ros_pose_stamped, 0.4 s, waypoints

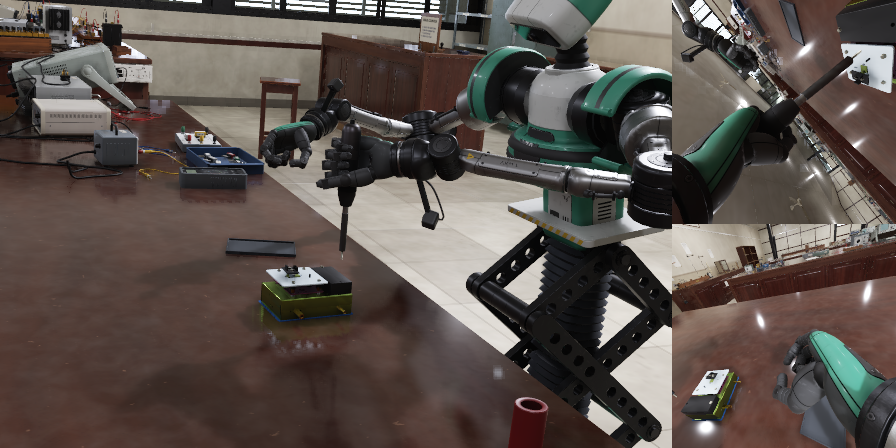R 564 -209 195, 22 73 -64, 97 -21 10, 5, tips 18 32 107, 18 62 108, 7 43 75, -10 40 66, -21 39 59. L 619 104 253, 99 -9 -10, 10 98 16, 0, tips 35 -64 103, 20 -39 66, 6 -38 66, -10 -33 62, -22 -32 59. Base. Camera 1105 1400 540, -37 -89 -26, -93 36 8
right_pose: {position: {x: 0.5643, y: -0.2094, z: 0.1952}, orientation: {x: -0.690, y: -0.587, z: -0.356, w: 0.229}}
right_gripper: {position: 0.0055}
right_thumb: {thumb_x: 0.0178, thumb_y: 0.0323, thumb_z: 0.1066}
right_index: {index_x: 0.0178, index_y: 0.0623, index_z: 0.1077}
right_middle: {middle_x: 0.0066, middle_y: 0.0432, middle_z: 0.0746}
right_ring: {ring_x: -0.0100, ring_y: 0.0403, ring_z: 0.0657}
right_little: {little_x: -0.0213, little_y: 0.0389, little_z: 0.0592}
left_pose: {position: {x: 0.6187, y: 0.1036, z: 0.2527}, orientation: {x: 0.091, y: 0.738, z: 0.023, w: 0.669}}
left_gripper: {position: 0.0000}
left_thumb: {thumb_x: 0.0349, thumb_y: -0.0645, thumb_z: 0.1027}
left_index: {index_x: 0.0200, index_y: -0.0391, index_z: 0.0661}
left_middle: {middle_x: 0.0056, middle_y: -0.0376, middle_z: 0.0664}
left_ring: {ring_x: -0.0099, ring_y: -0.0335, ring_z: 0.0622}
left_little: {little_x: -0.0221, little_y: -0.0321, little_z: 0.0591}
base: {forward: 0.0000, left: 0.0000, turn_left: 0.000}

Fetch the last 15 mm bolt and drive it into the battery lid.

right_pose: {position: {x: 0.5594, y: -0.2191, z: 0.2067}, orientation: {x: -0.710, y: -0.642, z: -0.241, w: 0.158}}
right_gripper: {position: 0.0057}
right_thumb: {thumb_x: 0.0169, thumb_y: 0.0324, thumb_z: 0.1068}
right_index: {index_x: 0.0176, index_y: 0.0616, index_z: 0.1078}
right_middle: {middle_x: 0.0066, middle_y: 0.0432, middle_z: 0.0747}
right_ring: {ring_x: -0.0100, ring_y: 0.0405, ring_z: 0.0652}
right_little: {little_x: -0.0212, little_y: 0.0389, little_z: 0.0593}
left_pose: {position: {x: 0.6186, y: 0.1058, z: 0.2207}, orientation: {x: 0.091, y: 0.740, z: 0.024, w: 0.666}}
left_thumb: {thumb_x: 0.0344, thumb_y: -0.0654, thumb_z: 0.1021}
left_index: {index_x: 0.0202, index_y: -0.0460, index_z: 0.0580}
left_middle: {middle_x: 0.0047, middle_y: -0.0455, middle_z: 0.0603}
left_ring: {ring_x: -0.0112, ring_y: -0.0415, ring_z: 0.0551}
left_little: {little_x: -0.0225, little_y: -0.0420, little_z: 0.0470}
base: {forward: 0.0001, left: -0.0001, turn_left: 0.000}
